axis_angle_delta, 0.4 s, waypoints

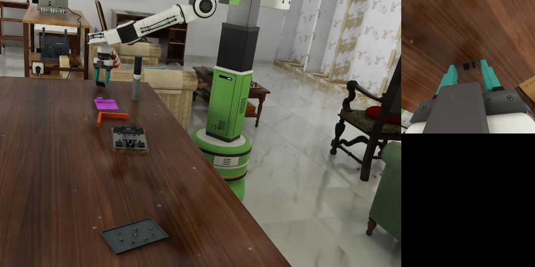R 456 -524 39, 8 2 -100, 34 -94 1, 52. Base. Camera 1956 1091 629, -79 -49 -36, -56 82 13

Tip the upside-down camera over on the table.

position: -1.3 -0.1 -0.5; rotation: 0.22 -0.89 -0.41 28.9; gripper: 4.2
base: 0.0 0.0 0.0
